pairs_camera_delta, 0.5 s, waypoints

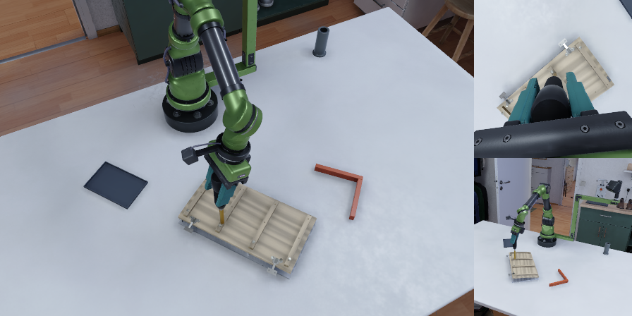R -43 74 904, -24 68 69, -53 -69 49, 39. Camera 967, 0 -59 -81

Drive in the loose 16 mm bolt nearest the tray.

position x=+1 y=+0 z=+0 rotation rx=+0.3 ry=+0.0 rz=+0.0 grip=-39
